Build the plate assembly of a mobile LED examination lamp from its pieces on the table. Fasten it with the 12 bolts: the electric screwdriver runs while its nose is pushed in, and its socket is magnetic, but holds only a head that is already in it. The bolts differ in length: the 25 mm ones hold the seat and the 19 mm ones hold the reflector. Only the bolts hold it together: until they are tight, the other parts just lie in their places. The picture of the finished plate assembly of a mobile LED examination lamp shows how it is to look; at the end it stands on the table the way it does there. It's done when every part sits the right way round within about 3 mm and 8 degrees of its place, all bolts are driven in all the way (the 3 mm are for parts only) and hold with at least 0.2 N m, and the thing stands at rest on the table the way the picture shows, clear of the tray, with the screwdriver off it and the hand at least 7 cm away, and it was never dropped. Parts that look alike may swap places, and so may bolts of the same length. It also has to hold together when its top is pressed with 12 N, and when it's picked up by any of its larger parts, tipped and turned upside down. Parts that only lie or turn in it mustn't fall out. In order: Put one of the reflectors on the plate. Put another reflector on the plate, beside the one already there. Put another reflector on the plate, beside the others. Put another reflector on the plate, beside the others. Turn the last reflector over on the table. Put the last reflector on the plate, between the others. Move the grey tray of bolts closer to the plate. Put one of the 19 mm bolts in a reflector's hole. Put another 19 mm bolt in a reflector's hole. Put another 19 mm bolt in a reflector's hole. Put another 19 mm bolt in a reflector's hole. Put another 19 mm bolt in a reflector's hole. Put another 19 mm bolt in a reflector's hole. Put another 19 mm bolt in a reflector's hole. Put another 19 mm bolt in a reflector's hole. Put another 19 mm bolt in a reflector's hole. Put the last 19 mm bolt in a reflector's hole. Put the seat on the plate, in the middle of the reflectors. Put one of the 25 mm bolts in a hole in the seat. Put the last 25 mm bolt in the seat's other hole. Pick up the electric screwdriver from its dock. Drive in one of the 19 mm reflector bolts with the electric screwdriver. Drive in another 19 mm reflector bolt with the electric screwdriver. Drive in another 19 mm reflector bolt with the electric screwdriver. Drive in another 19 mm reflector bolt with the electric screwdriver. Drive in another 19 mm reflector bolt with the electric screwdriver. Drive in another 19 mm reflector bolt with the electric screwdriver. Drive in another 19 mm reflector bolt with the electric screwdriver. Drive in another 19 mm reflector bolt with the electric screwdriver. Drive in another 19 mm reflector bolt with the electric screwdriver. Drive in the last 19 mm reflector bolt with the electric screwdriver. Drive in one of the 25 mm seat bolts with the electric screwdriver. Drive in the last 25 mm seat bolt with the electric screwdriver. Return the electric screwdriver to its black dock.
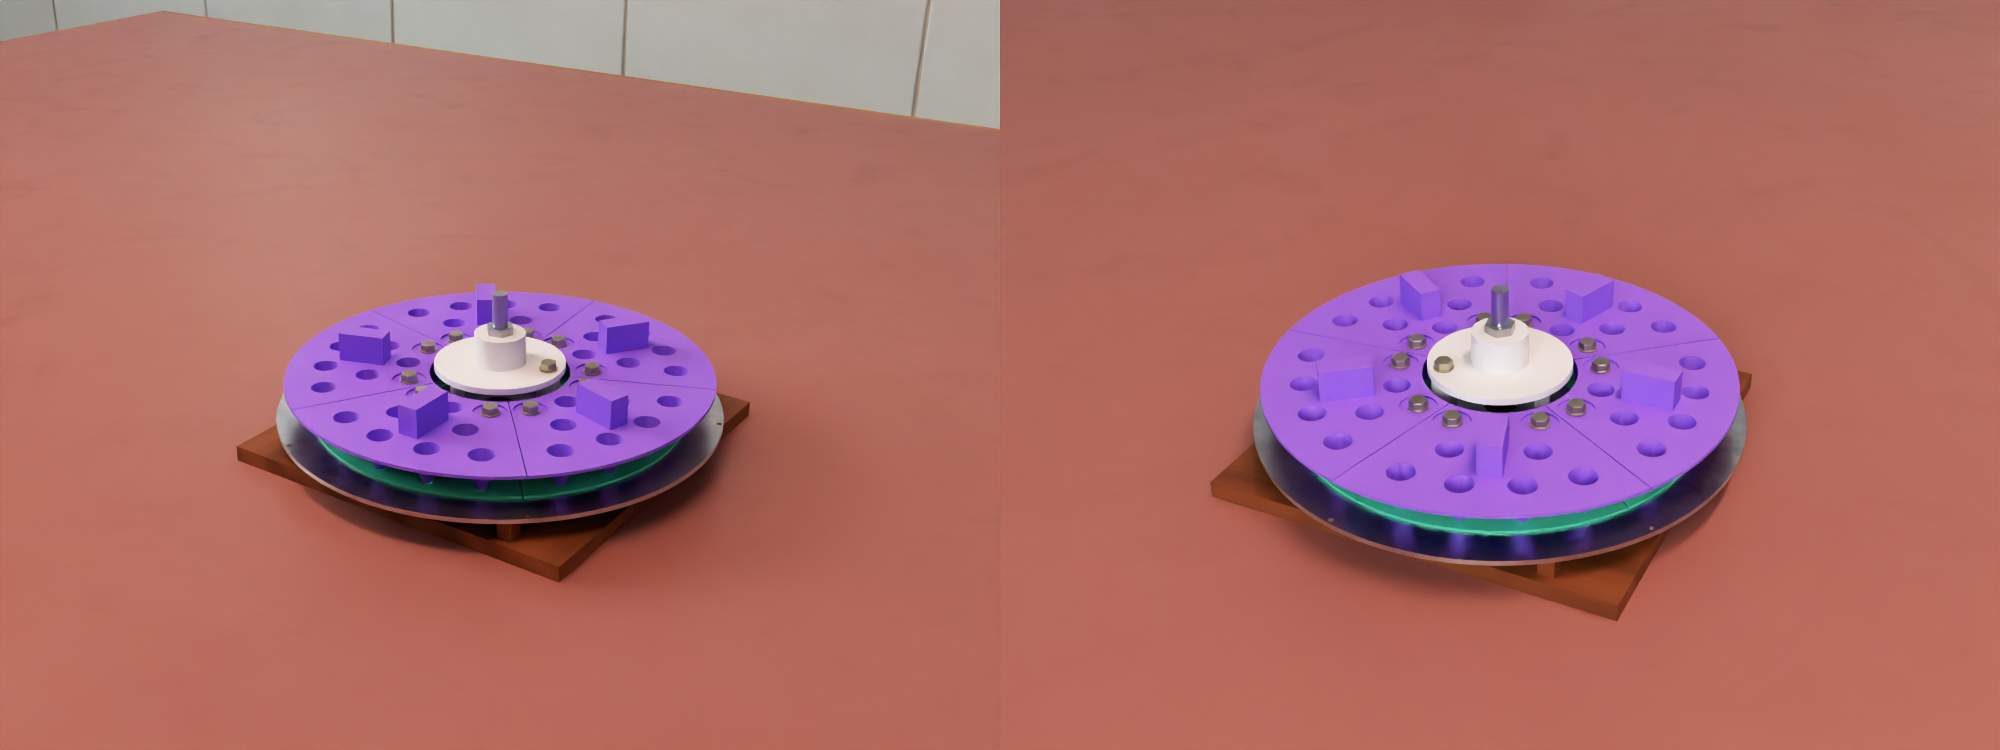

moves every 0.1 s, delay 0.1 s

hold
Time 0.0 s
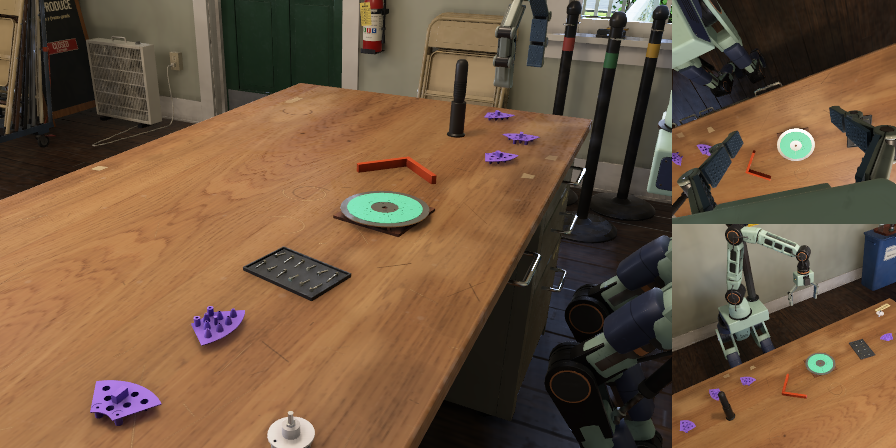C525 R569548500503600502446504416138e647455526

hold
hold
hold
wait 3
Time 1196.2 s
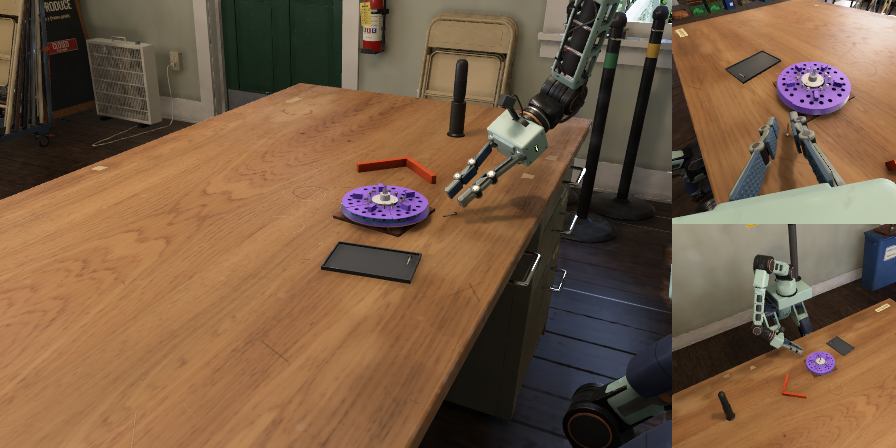C525 R559610534426558466450486586022e616491519

R501503501490520497500
R500505501492515497500
R500505500495510498500
R500504500497506499500
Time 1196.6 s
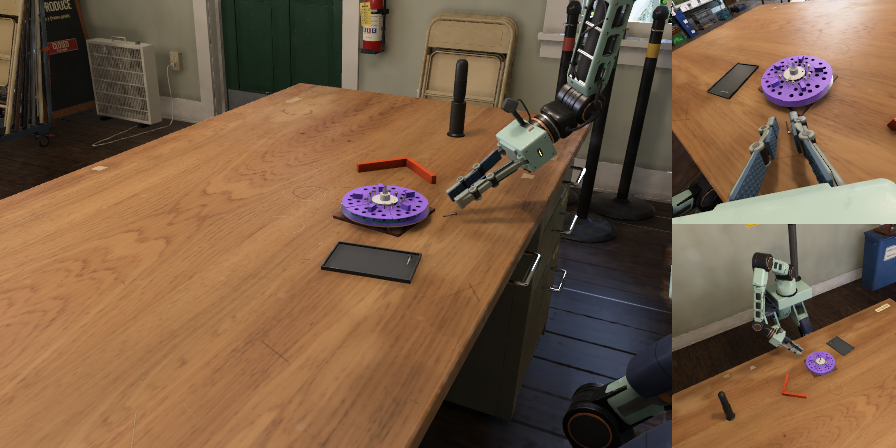C525 R559612534421557478472499596022e617490519

R500503500
hold
hold
hold
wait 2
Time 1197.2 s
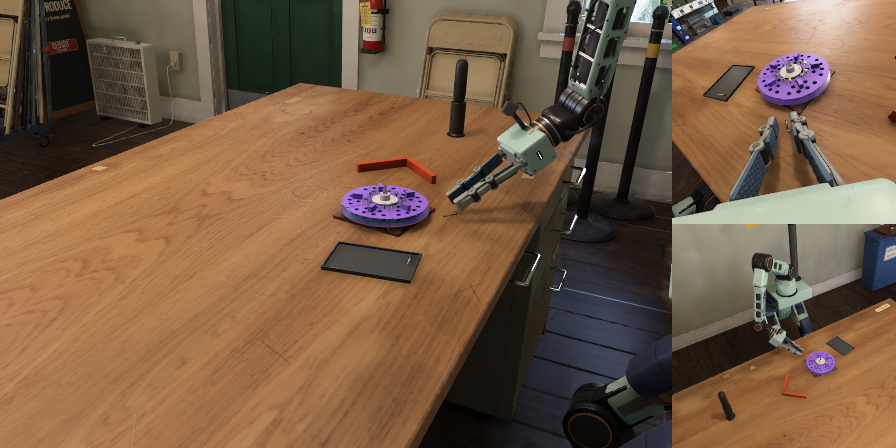C525 R559613534421557479474500597022e617490519

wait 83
R500502501
R499504501500500500492
R499506501500499500500
R499508501
R500509501
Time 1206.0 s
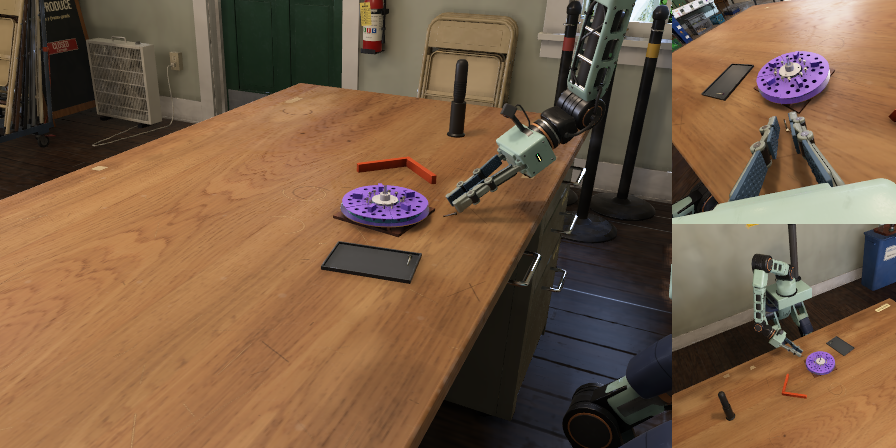C525 R558615535421557478473500596015e617492521

R500508500
R500505500
R500503500500500500500
hold
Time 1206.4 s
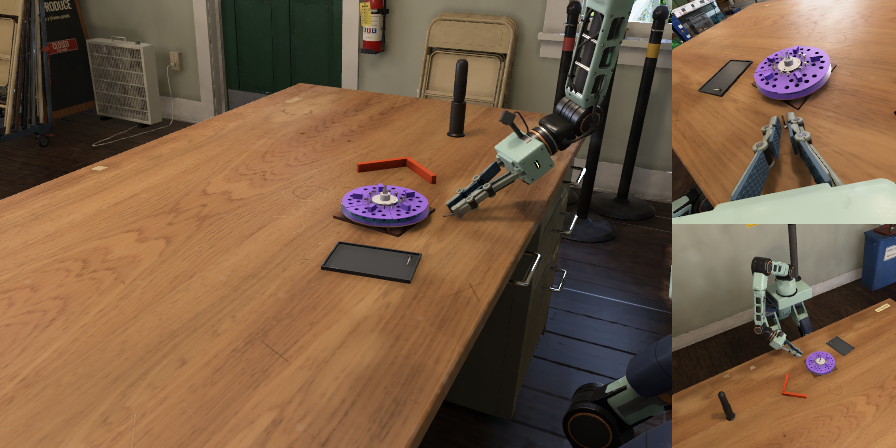C525 R558617535421557478473500596014e617494522

hold
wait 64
R500503500500500500493
hold
R500503500500500499500
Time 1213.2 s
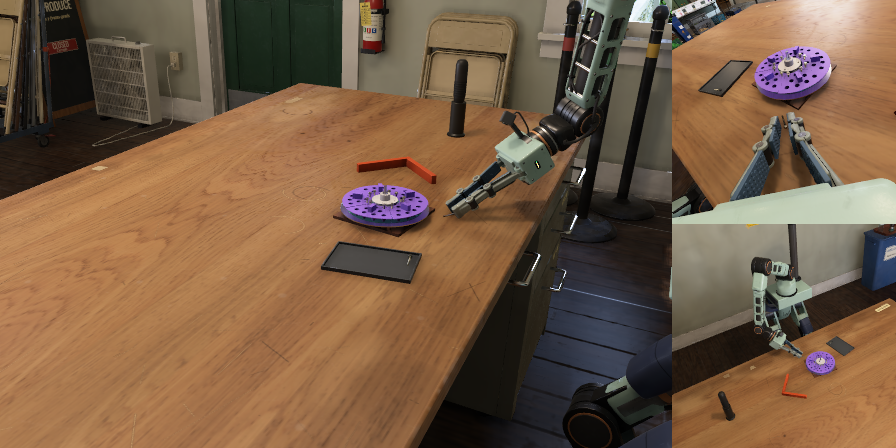C525 R559617535420556478473500596012e617495522

hold
R500502500500500499497
hold
hold
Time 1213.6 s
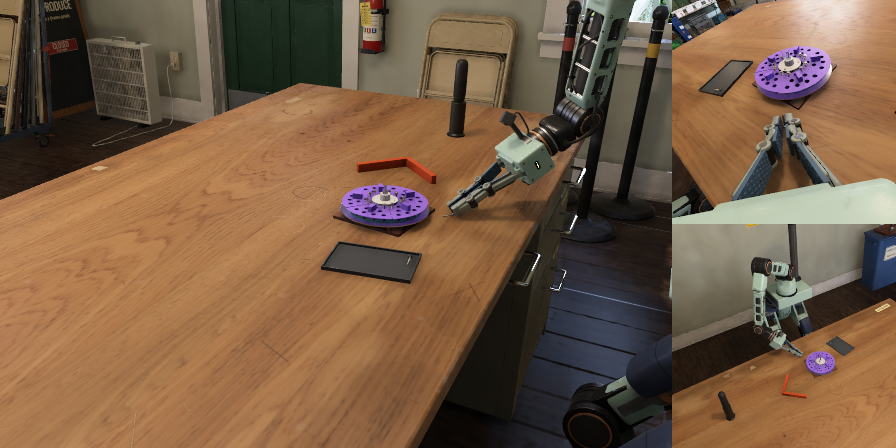C525 R558617535421557478473500596006e617495522

hold
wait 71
R500499500
R500494500
R499486501502498500500
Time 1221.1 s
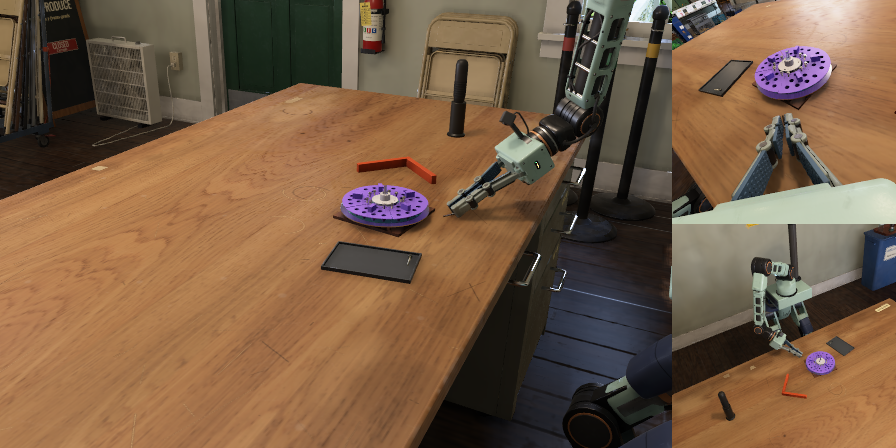C525 R558617535421557478473500596006e617494521

R498480501504495502500
R496474500507491504500
R494469501510488506500
R492465501513484507500
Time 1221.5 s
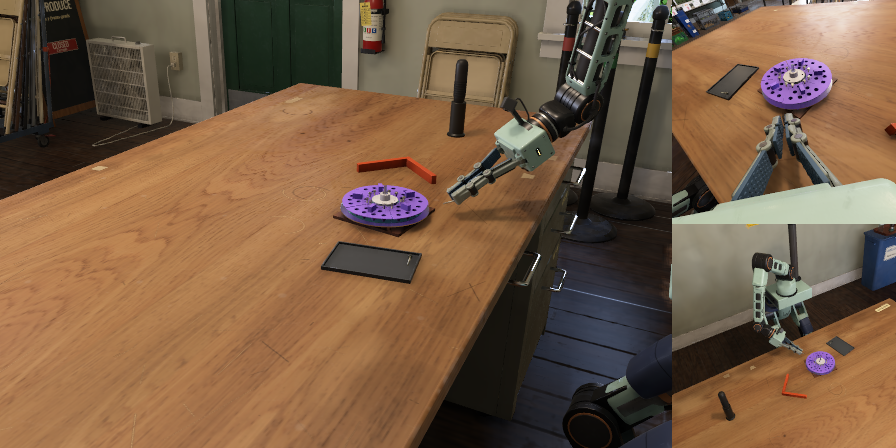C525 R557607535421556475464491593006e618487517

R491465502515481508500
R490467502515480509500
R490469501516480510500
R489471501516479510500
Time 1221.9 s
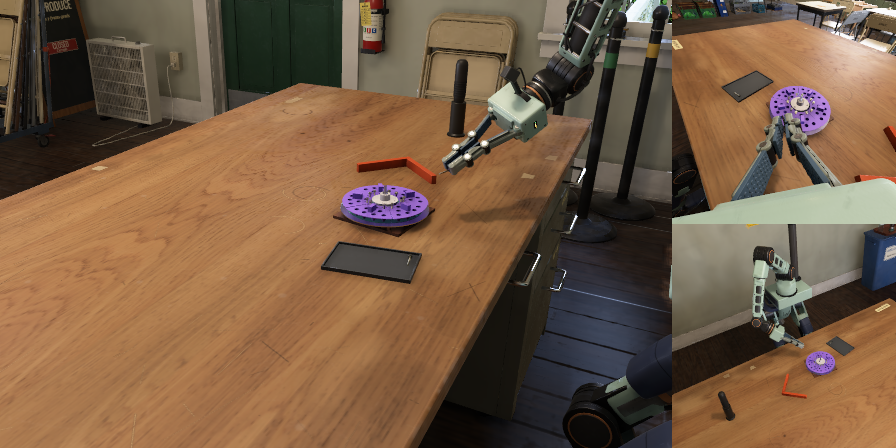C525 R553593536423553465443466575006e618482512

R490474502516479510500
R490477503516480510500
R490480502516480509500
R490483501516480509500
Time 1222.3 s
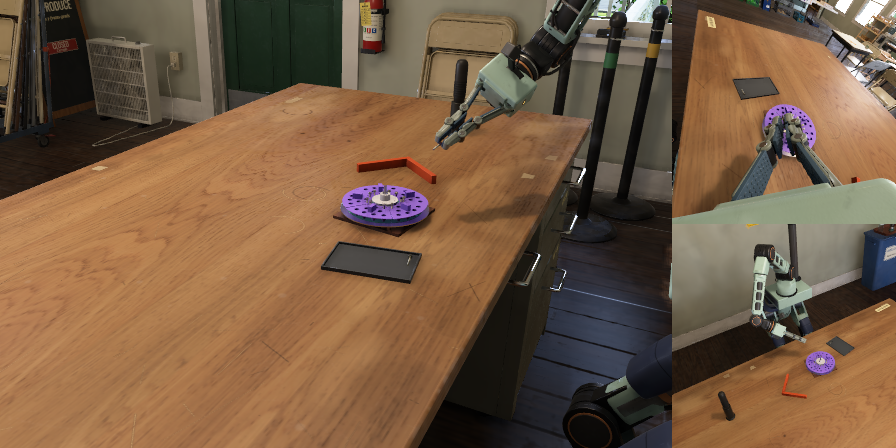C525 R549581537428552454431442543006e617481511

R491487501516480510500
R491491501516480510500
R491494502516480509500
R490495502516480509500
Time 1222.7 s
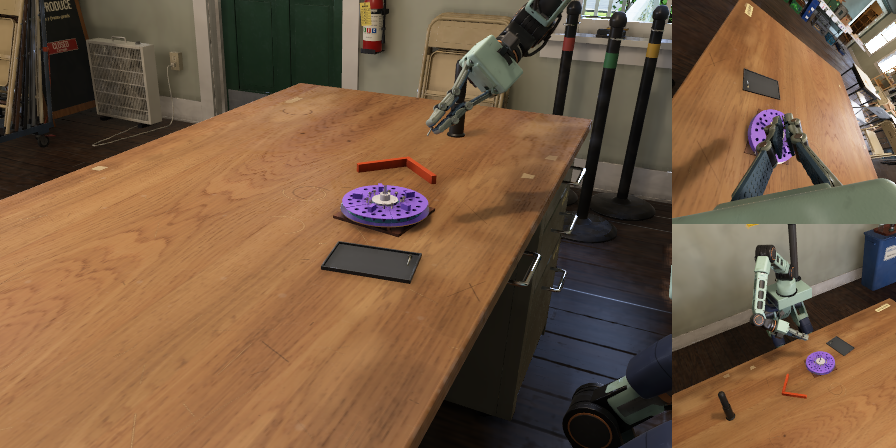C525 R545576537436555447433426504006e615482512

R490496502516480510500
R490497501516480510500
R491497501517480509500
R491497502517481509500
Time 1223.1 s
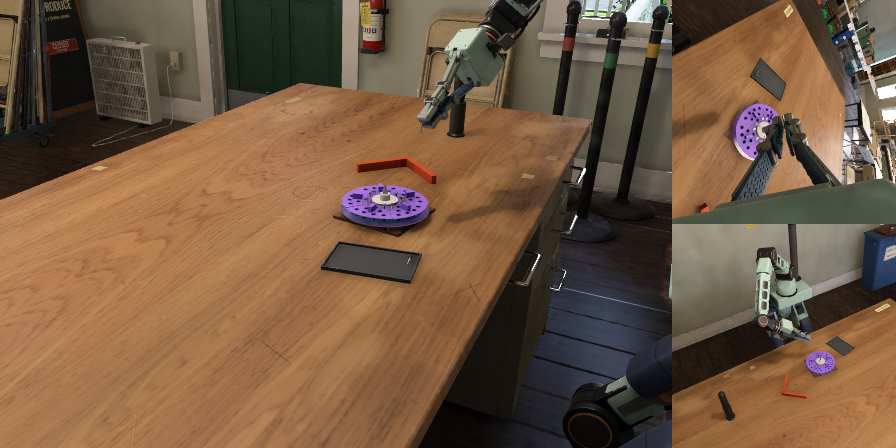C525 R541575538446562442451422462006e612484513

R490497502516480509500
R490501503516480509500
R490504503517480509500
R490508502517480509500
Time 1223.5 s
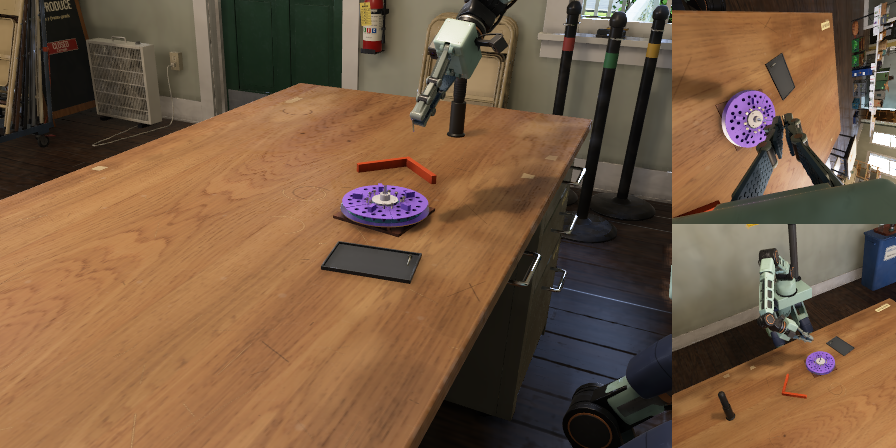C525 R536575539455569443478430432006e609486513

R491512502516480509500
R491516502516480509500
R490517503517481510500
R489520502517480510500
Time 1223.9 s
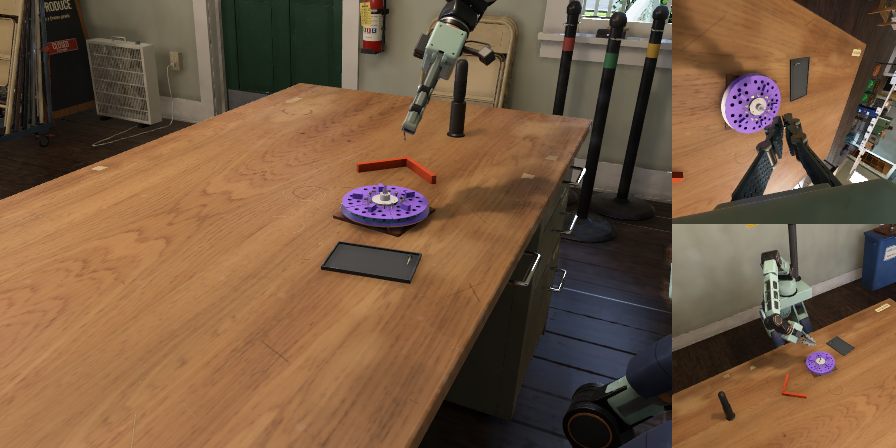C525 R532581540462577449511449415006e606488513

R490523502517480509500
R490525502517481509500
R490527501516481509500
R492528501515482508500
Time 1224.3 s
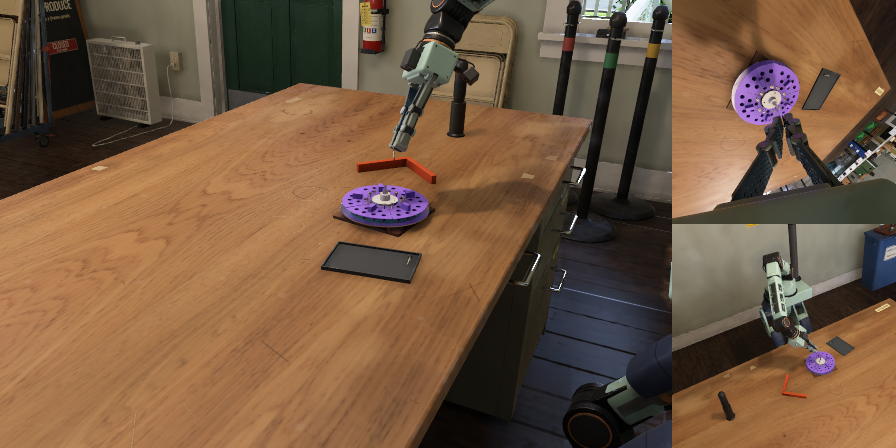C525 R528590541464583456540471413006e603490514

R493527501513484507500
R495523502510489505500
R497519502506493503500
R499514501503497502500
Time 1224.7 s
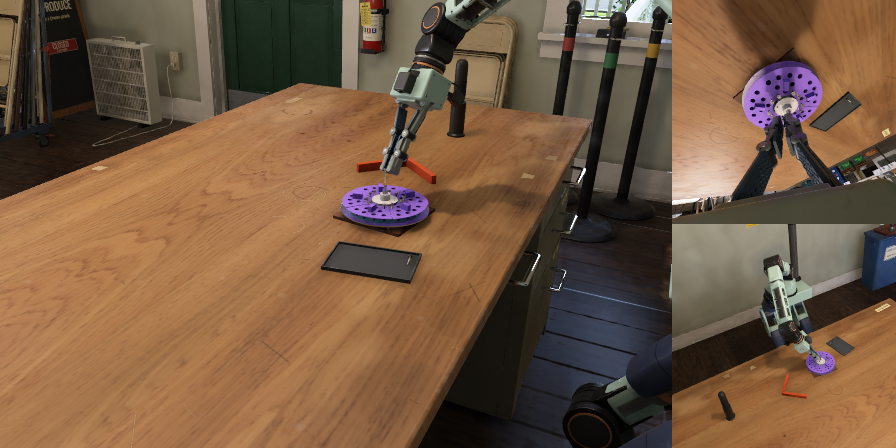C525 R525601542465586463560490420006e602494516

R499508501
R500503500
hold
hold
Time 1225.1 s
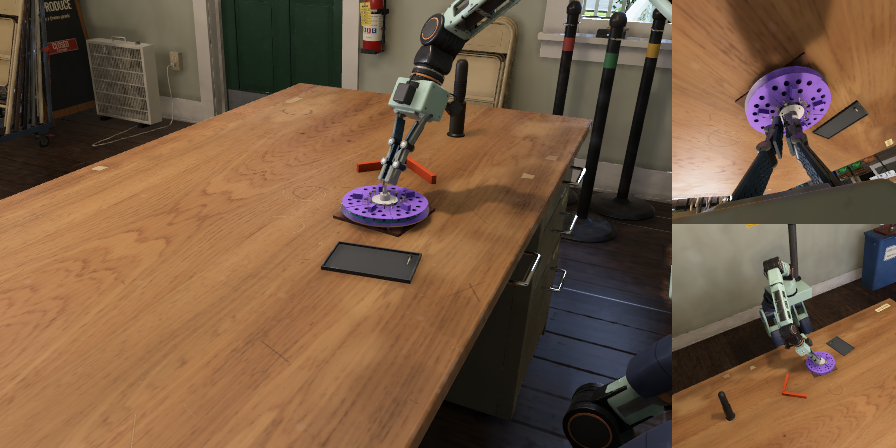C525 R525604542465586464561492421006e602495517

hold
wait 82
R500501500501499500500
R500502500502499501500
R500502499502500502500
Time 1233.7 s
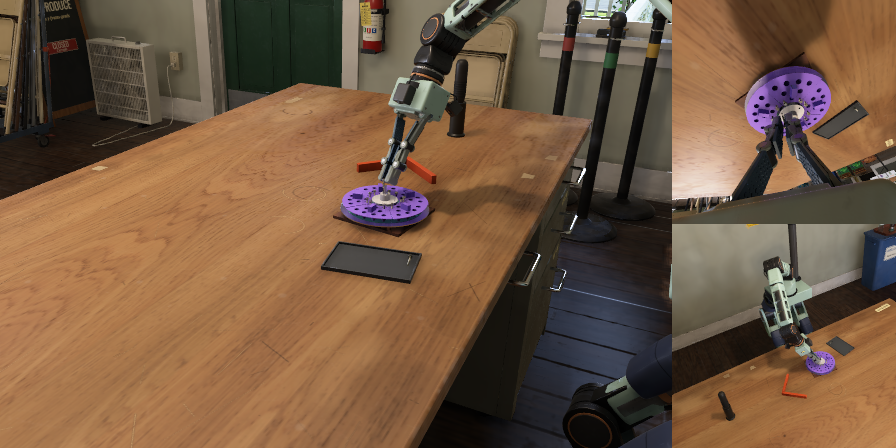C525 R525605542465587465561493421006e602494517

R500502500
hold
R500501500
hold
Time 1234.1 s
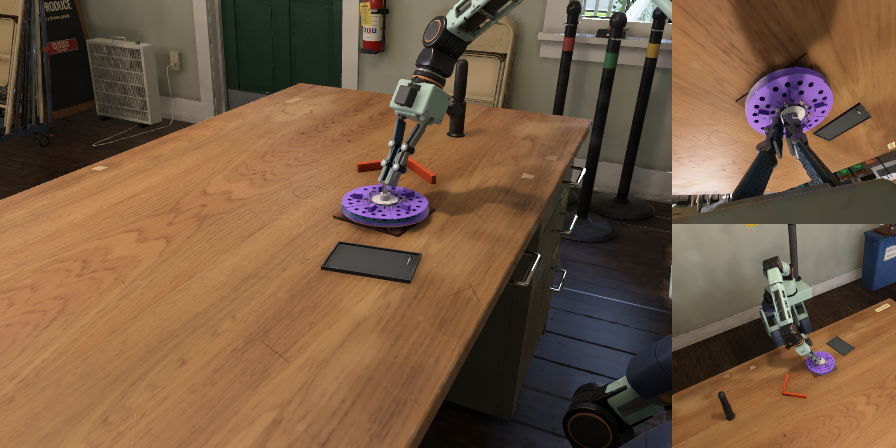C525 R525606542463587466561495421006e602494517

R501501500
R500501500
R500501500
R500501500
hold
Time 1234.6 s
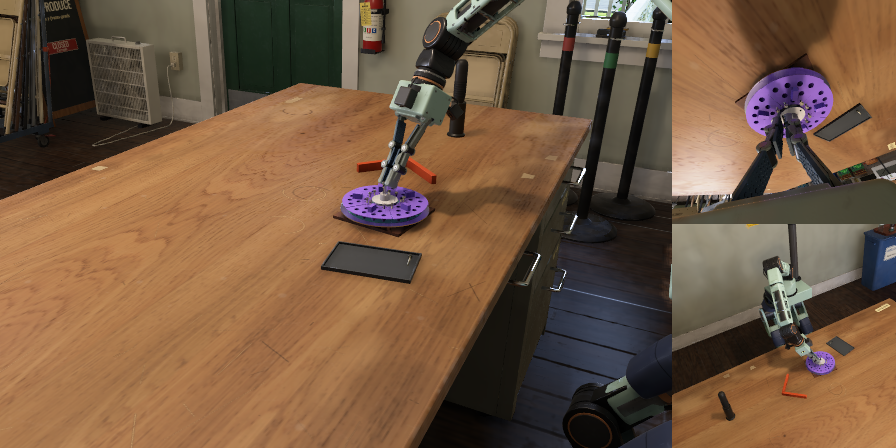C525 R525606542463587466561495421006e602494517

hold
R500501500
hold
R500501500
R500501500
hold
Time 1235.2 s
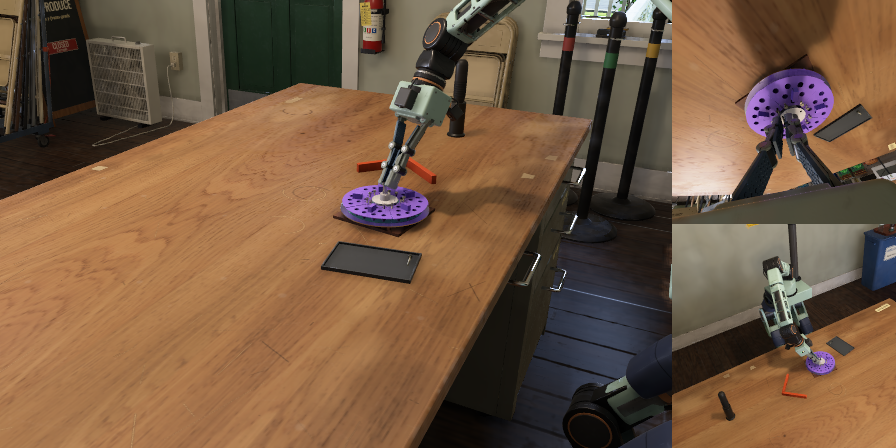C525 R525606542463587466561495421006e602494517

hold
hold
hold
hold
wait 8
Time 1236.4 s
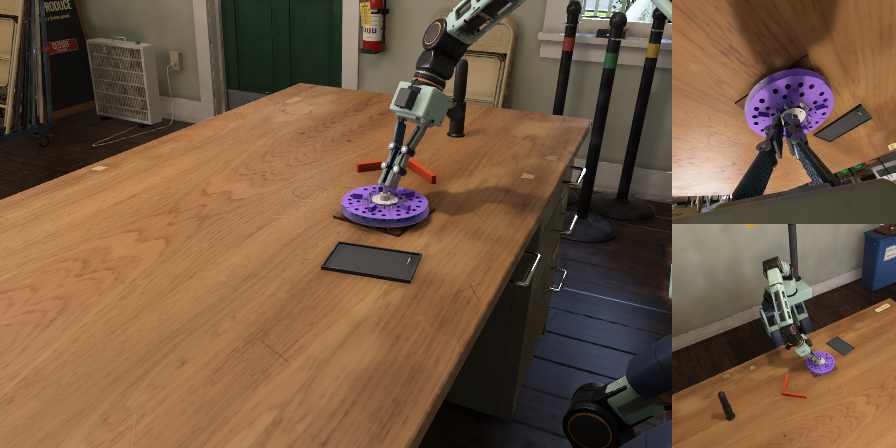C525 R525607542463587466561495421006e602495517

hold
hold
hold
hold
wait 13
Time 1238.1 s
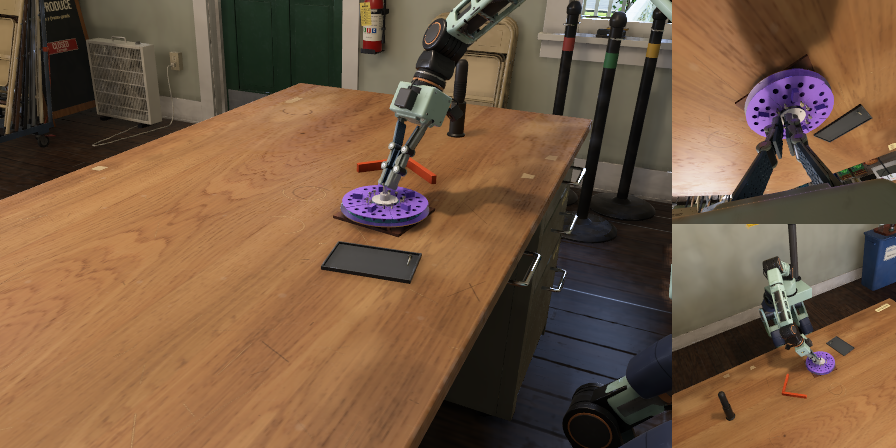C525 R525607542463587466561495421006e602495517

hold
hold
hold
hold
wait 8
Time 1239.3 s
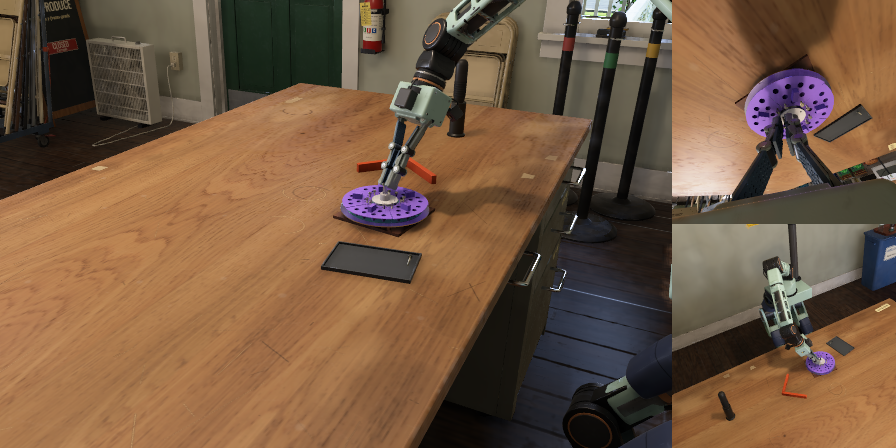C525 R525607542463587466561495421006e602495517

hold
hold
hold
hold
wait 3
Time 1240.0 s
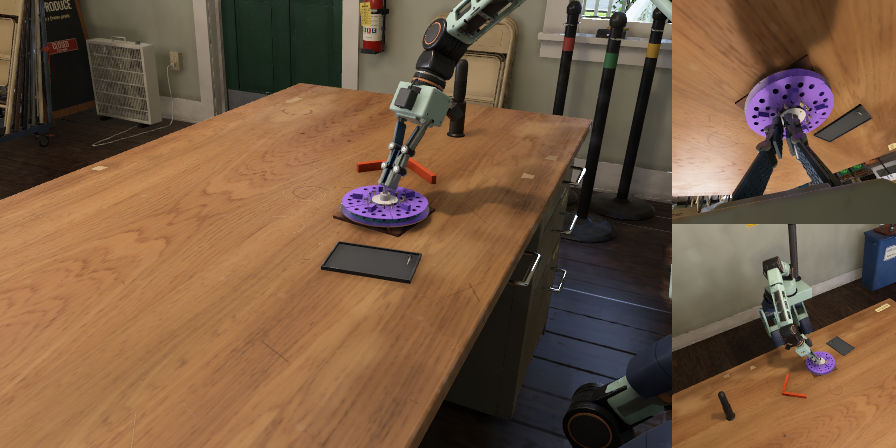C525 R525607542463587466561495421006e602495517

hold
hold
hold
hold
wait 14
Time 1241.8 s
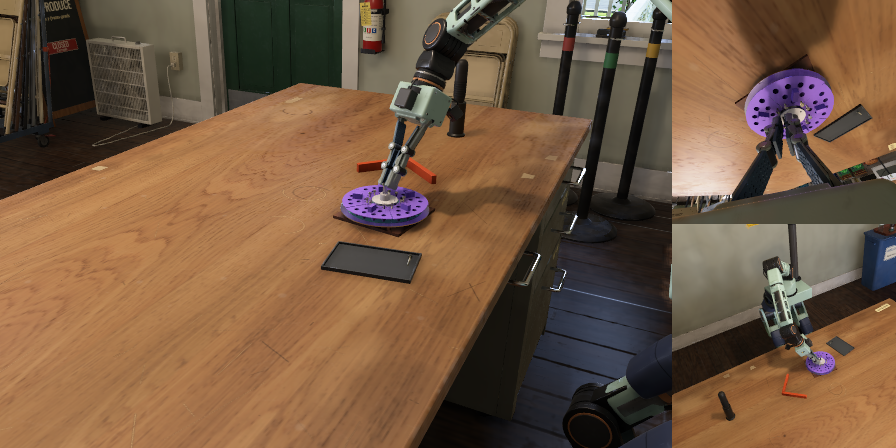C525 R525607542463587466561495421006e602495517

hold
hold
hold
hold
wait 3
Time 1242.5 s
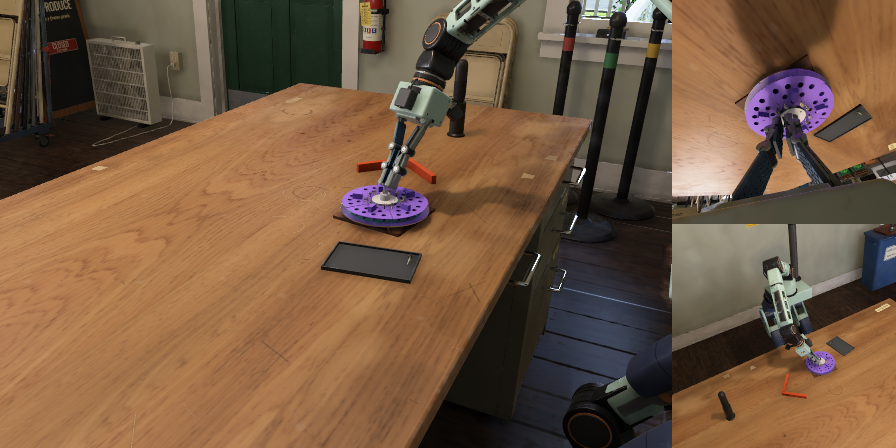C525 R525607542463587466561495421006e602495517

hold
hold
hold
hold
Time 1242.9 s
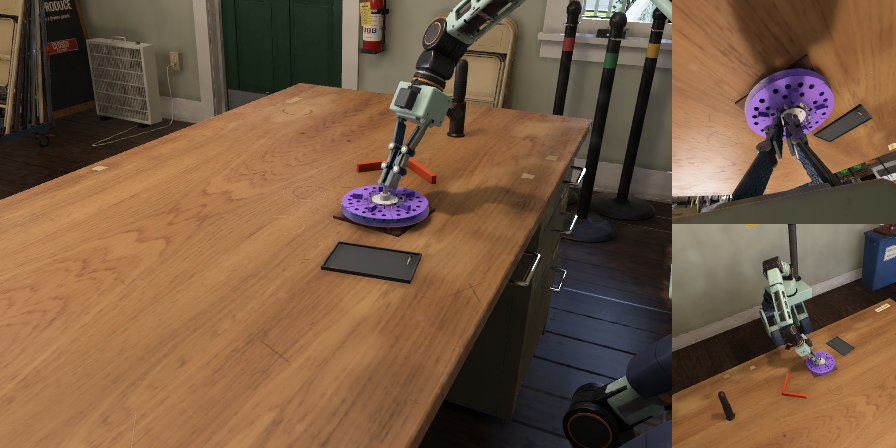C525 R525607542463587466561495421006e602495517

hold
hold
hold
R499501501
hold
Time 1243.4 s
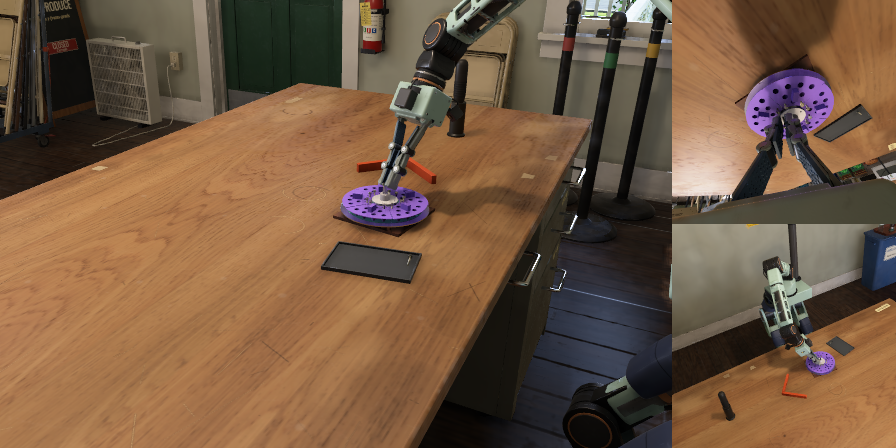C525 R525607542463587466561495421006e602495517

R500501500
hold
hold
hold
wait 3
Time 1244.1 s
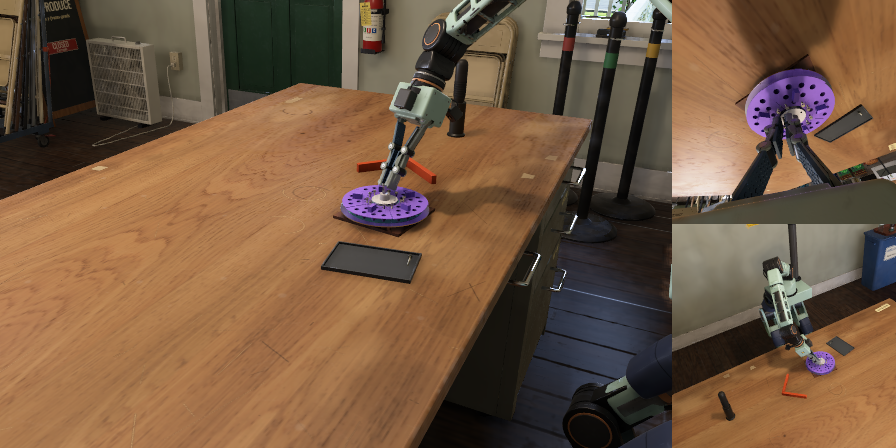C525 R525607542463587466561495421006e602495517

hold
hold
hold
hold
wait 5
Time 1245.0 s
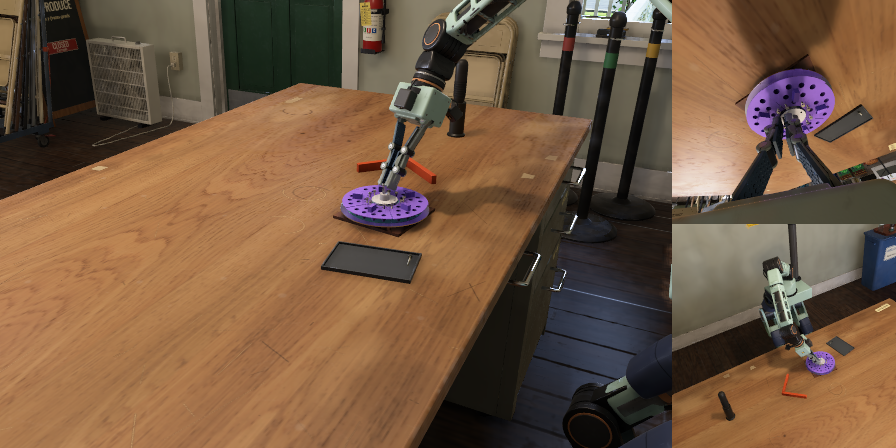C525 R525607542463587466561495421006e602495517

hold
hold
hold
hold
hold
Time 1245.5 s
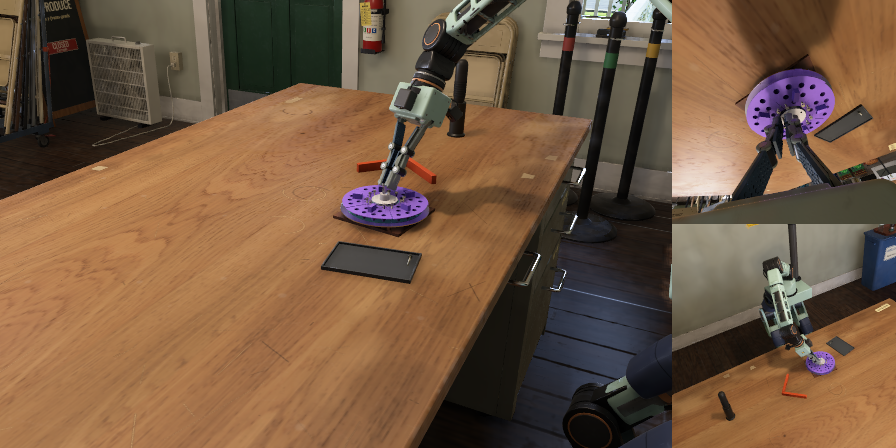C525 R525607542463587466561495421006e602495517

hold
hold
hold
hold
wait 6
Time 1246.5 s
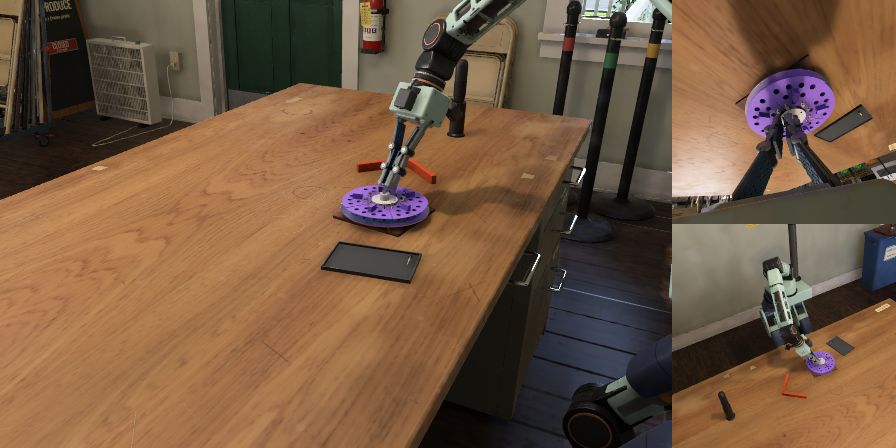C525 R525607542463587466561495421006e602495517

hold
hold
hold
hold
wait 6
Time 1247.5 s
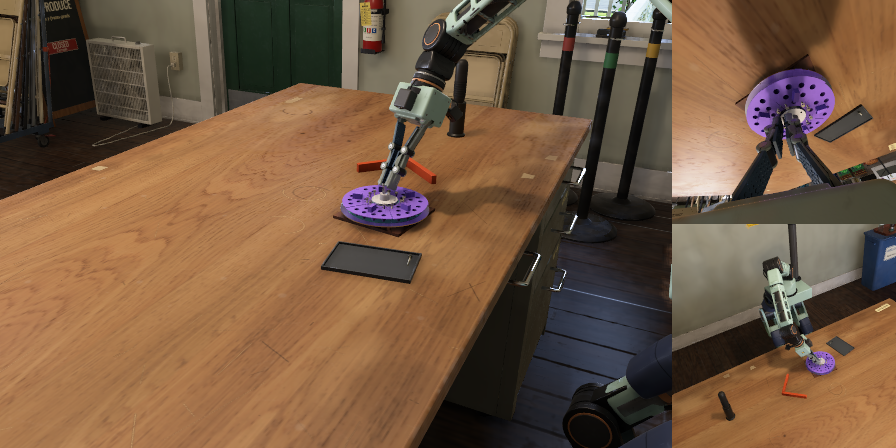C525 R525607542463587466561495421006e602495517

hold
hold
hold
hold
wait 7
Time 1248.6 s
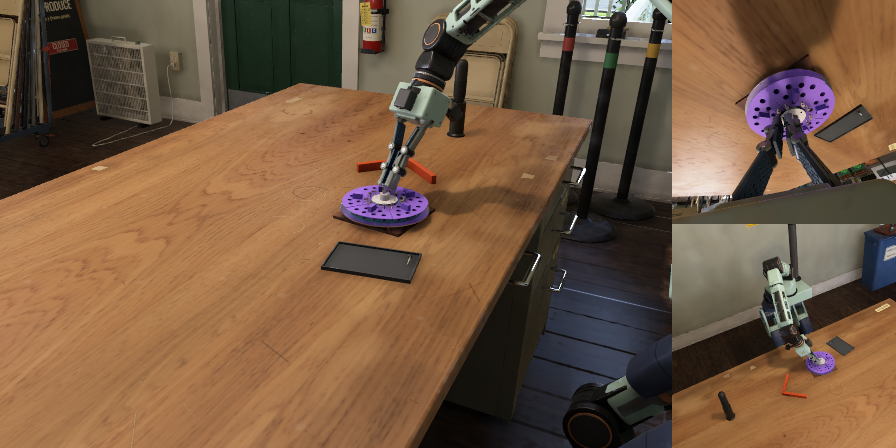C525 R525607542463587466561495421006e602495517

hold
hold
hold
hold
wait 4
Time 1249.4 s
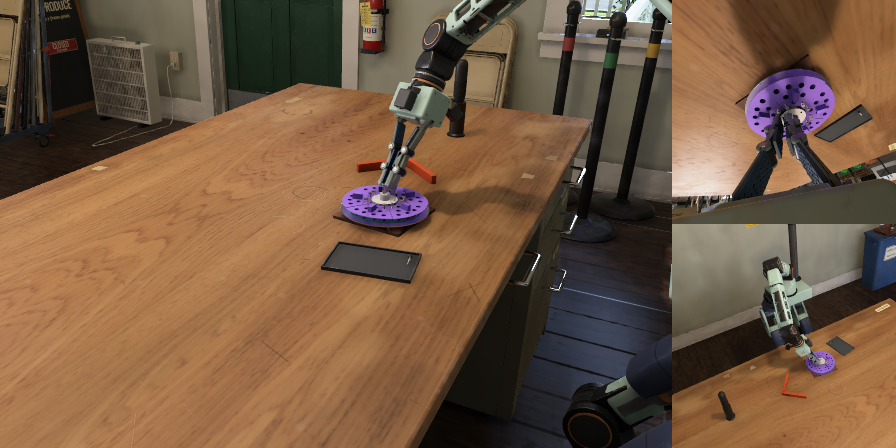C525 R525607542463587466561495421006e602495517

hold
hold
hold
hold
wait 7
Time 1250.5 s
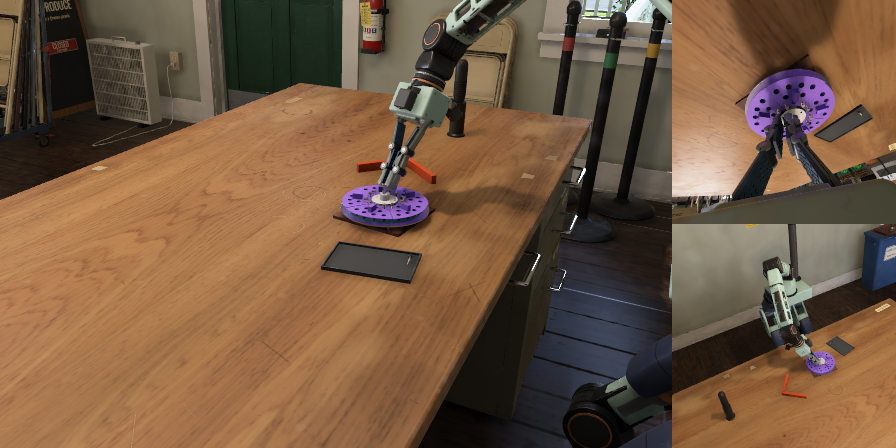C525 R525607542463587466561495421006e602495517

hold
hold
hold
hold
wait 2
